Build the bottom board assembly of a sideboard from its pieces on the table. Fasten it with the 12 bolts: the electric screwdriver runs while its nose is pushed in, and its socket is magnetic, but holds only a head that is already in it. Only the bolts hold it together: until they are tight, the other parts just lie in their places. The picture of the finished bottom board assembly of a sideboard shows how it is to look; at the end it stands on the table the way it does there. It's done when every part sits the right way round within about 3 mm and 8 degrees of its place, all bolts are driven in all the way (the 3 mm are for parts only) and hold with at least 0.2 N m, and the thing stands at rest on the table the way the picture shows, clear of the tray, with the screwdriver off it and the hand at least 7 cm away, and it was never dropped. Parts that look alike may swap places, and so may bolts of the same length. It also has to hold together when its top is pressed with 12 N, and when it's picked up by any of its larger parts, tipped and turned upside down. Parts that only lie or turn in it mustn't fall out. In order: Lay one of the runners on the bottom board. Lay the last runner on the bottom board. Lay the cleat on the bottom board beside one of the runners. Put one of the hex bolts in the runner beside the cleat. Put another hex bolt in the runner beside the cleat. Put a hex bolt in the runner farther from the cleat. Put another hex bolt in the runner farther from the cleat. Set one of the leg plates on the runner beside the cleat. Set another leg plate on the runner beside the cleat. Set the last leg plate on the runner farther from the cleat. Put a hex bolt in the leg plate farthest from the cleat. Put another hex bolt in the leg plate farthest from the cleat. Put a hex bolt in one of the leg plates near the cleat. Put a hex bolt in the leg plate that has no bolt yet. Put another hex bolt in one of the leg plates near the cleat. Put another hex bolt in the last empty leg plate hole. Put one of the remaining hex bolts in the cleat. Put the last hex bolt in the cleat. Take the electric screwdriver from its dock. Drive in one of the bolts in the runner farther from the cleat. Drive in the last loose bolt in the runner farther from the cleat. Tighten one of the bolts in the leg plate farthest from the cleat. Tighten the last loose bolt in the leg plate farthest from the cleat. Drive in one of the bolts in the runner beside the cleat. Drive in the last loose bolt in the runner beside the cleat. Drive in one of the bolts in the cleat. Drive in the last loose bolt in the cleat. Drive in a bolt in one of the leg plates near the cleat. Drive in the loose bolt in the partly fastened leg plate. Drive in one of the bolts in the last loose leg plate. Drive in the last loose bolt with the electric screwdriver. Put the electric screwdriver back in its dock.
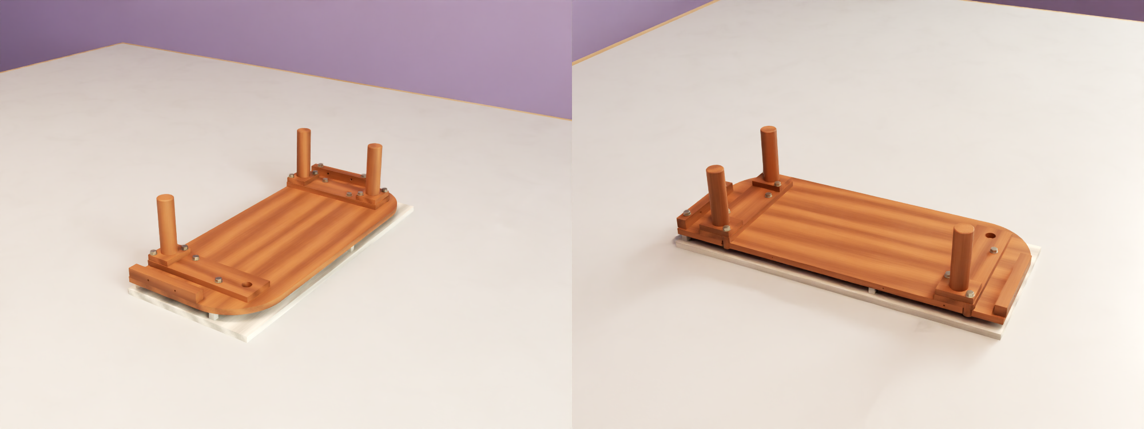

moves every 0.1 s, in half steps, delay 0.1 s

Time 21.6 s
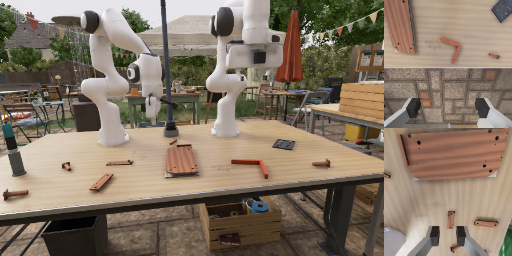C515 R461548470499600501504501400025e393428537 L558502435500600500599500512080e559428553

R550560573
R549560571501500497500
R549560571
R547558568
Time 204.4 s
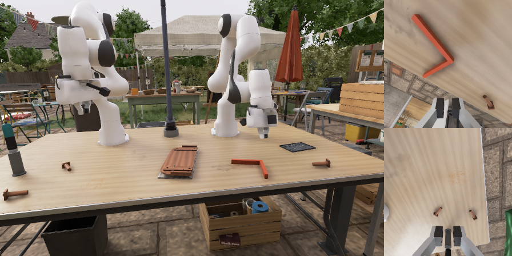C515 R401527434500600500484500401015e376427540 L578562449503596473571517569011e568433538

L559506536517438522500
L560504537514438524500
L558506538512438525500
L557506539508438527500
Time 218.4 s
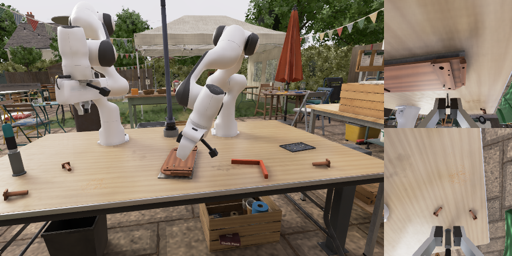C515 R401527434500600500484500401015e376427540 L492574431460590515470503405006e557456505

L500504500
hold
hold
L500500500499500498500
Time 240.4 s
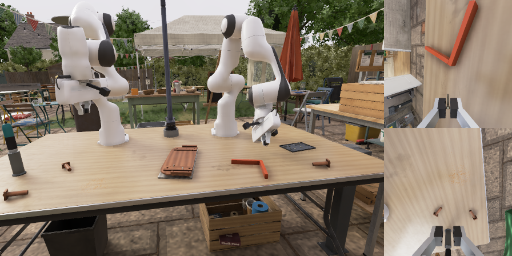C515 R401527434500600500484500401015e376427540 L582573460483572433488566574006e571435534

L436496500495560475500
L436496504495560475500
L435494507492560474500
L435496507492560477500
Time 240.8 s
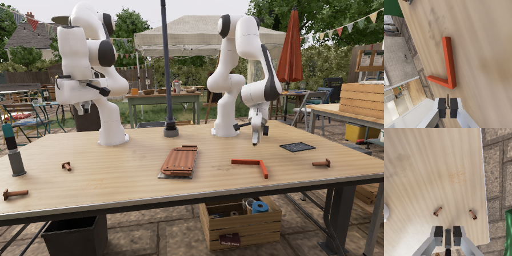C515 R401527434500600500484500401015e376427540 L569572460470575441533566567006e567434534

L438498507492562477500
L440500508491562480500
L441498510489562481500
L443498513489562481500
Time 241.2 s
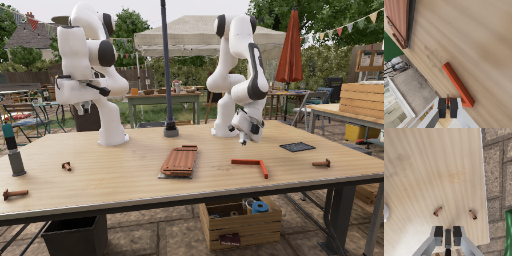C515 R401527434500600500484500401015e376427540 L556572462459578453569561540006e563434535

L443496513487564480500
L444498515486566483500
L444500515486566483500
L445500517487566485500
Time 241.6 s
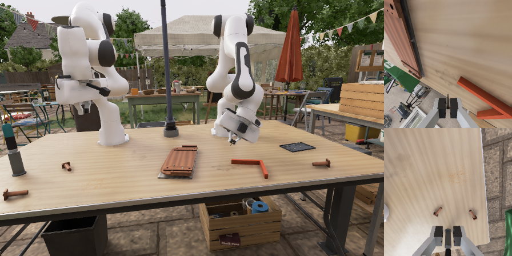C515 R401527434500600500484500401015e376427540 L544571464451580467586551497006e560433536

L444498518485566486500
L446498519484566488500
L449498519484566488500
L452498520482566489500
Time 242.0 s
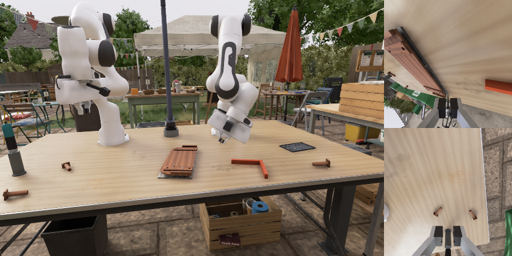C515 R401527434500600500484500401015e376427540 L532571468447583483578539451006e557433536

L453498522483568491500
L455498523484566493500
L455498523483566494500
L455496525483566494500
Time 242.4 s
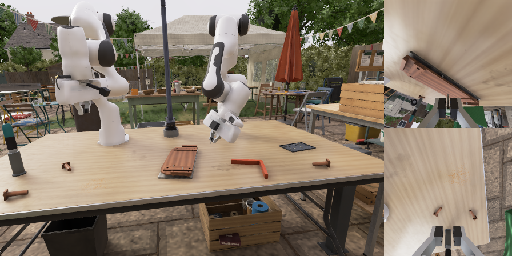C515 R401527434500600500484500401015e376427540 L523571472449586499546526415006e554433537

L455496525484566495500
L455496525485564497500
L455498525485564497500
L451498527486560499500
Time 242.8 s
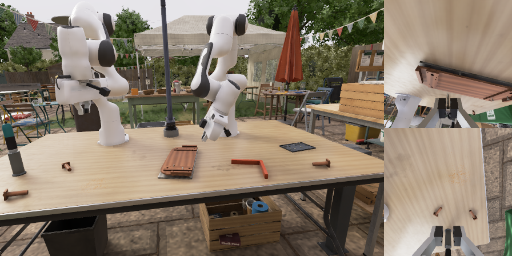C515 R401527434500600500484500401015e376427540 L513570477455588511501513401006e552432538

L449500531488554500500
L451504532494542501500e494504494
L460510527497530499500
L473516517500516500500
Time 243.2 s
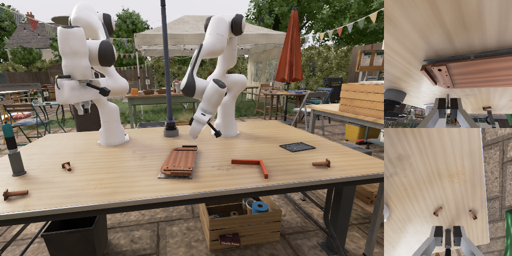C515 R401527434500600500484500401015e376427540 L503570484462590521463505407006e549433538

L483520510500508500500
L493518504
L498510501
hold
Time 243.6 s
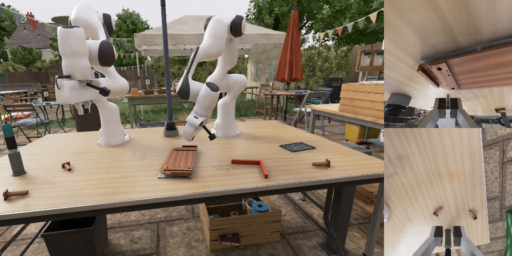C515 R401527434500600500484500401015e376427540 L499574486464590524455505411006e549435534

hold
hold
L500500500500502500500
hold
hold
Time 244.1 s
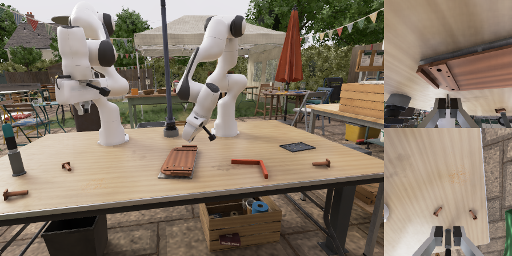C515 R401527434500600500484500401015e376427540 L499574486464590524455505411006e549435534

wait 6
L500502500
L500506500
L501512502498500501500
L501522502
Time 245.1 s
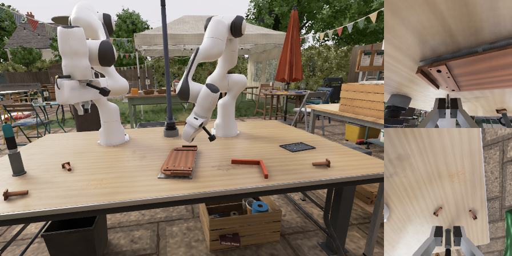C515 R401527434500600500484500401015e376427540 L499575486464590524454505411006e549435533

L501530502
L500530500
L499524498
L499516498
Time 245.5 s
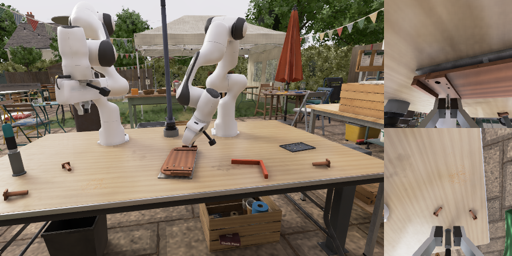C515 R401527434500600500484500401015e376427540 L499581486464590523454505411006e549438528

L497510499
L498506501
L500506500499500498500
hold
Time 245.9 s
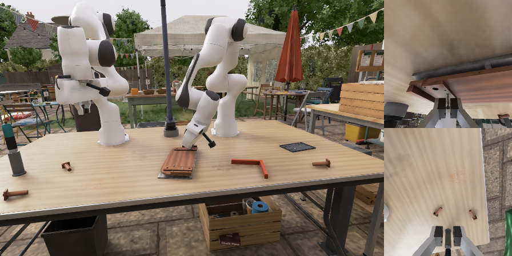C515 R401527434500600500484500401015e376427540 L499583486464590523454505411006e549440525

L500504500
hold
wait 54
L500502500
L500504500
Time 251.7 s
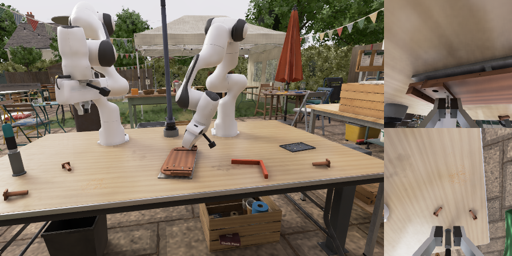C515 R401527434500600500484500401015e376427540 L499583486465591523454505411006e548440524

hold
hold
hold
L500500500500500500514
L500500500500500500505
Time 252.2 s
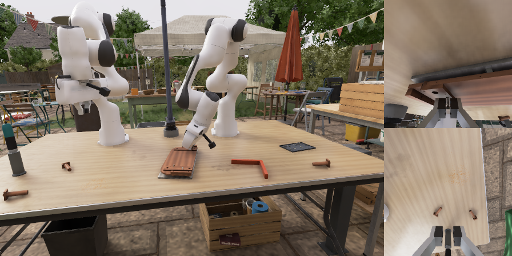C515 R401527434500600500484500401015e376427540 L499584486465591523454505411006e548440524

hold
hold
hold
L502498499
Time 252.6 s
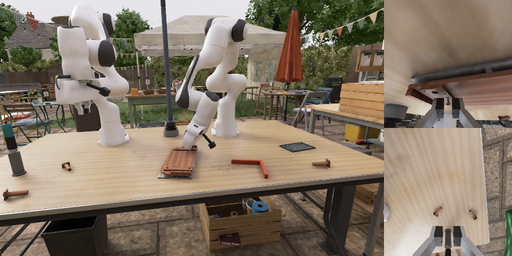C515 R401527434500600500484500401015e376427540 L499584486465591523454505411011e548440524

L502494499
L503488498
L504478495
L506466494
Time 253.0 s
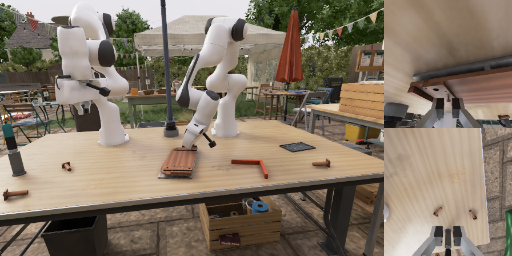C515 R401527434500600500484500401015e376427540 L499582486465591523454505411011e549439525

L510458490500498500500
L518454483
L531456473504490500500
L544460464509480500500
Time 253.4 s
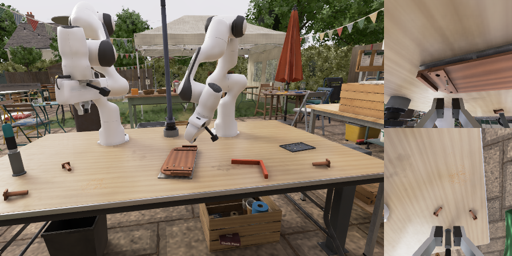C515 R401527434500600500484500401015e376427540 L502573483464591522456504410011e550435533

L553468459515468498500
L556474457520456498500
L556480461521448497500
L557482466524442498500
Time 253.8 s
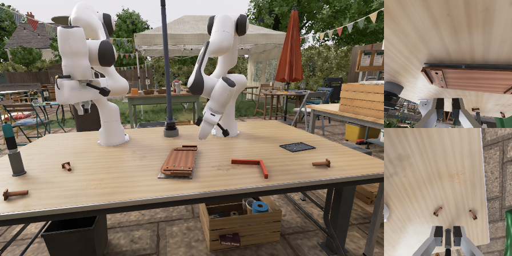C515 R401527434500600500484500401015e376427540 L513567475460589522481516403011e553433537

L556486473526440497500
L554488477527440499500
L554490481525442500500
L556490482525440500500
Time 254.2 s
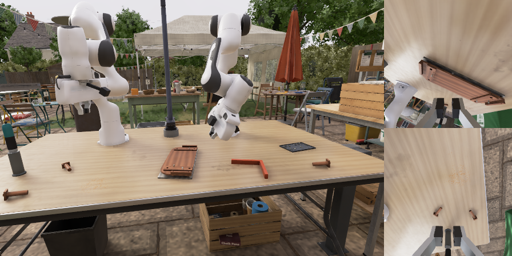C515 R401527434500600500484500401015e376427540 L524564470451585519523534409011e557432538

L559492483527440499500
L558492486528440500500
L559494487526440501500
L559496490526440501500
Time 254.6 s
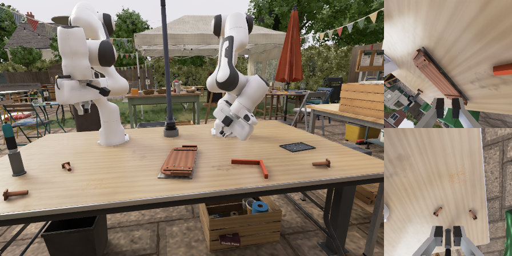C515 R401527434500600500484500401015e376427540 L537562467444582512558549436011e560432539

L558496493527440503500
L559496494525442504500
L562498495525442504500
L560498496526442506500
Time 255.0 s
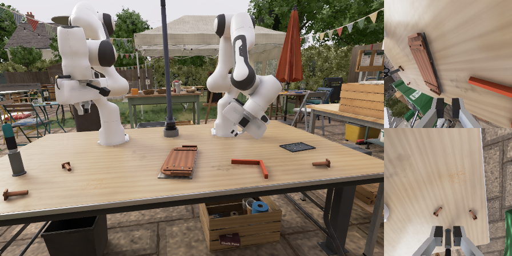C515 R401527434500600500484500401015e376427540 L549561465439579502577560476011e563432540

L561498498526440506500
L562498500525440507500
L563500501523442508500
L564500503524442510500
